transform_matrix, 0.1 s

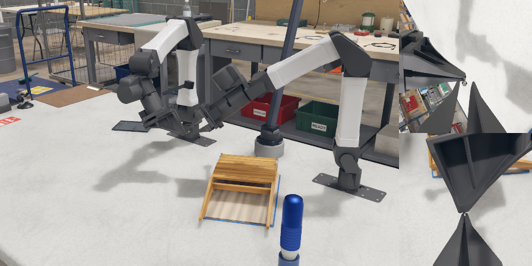R 288 -132 140, -4 54 -84, 83 48 27, 1. L 274 -109 146, 55 -61 -57, -10 63 -77, 16. Camera 1151 657 618, -71 -59 -38, -64 77 -2
right matrix: -0.551 0.833 -0.038 0.288 0.689 0.481 0.543 -0.132 0.471 0.273 -0.839 0.140; gripper: 0.001
left matrix: -0.827 -0.103 0.553 0.274 -0.486 0.626 -0.610 -0.109 -0.283 -0.773 -0.568 0.146; gripper: 0.016

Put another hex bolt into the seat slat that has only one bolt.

right matrix: -0.551 0.834 -0.039 0.288 0.689 0.480 0.543 -0.132 0.471 0.272 -0.839 0.140; gripper: 0.000
left matrix: -0.827 -0.100 0.553 0.274 -0.485 0.624 -0.613 -0.110 -0.283 -0.775 -0.565 0.147; gripper: 0.003
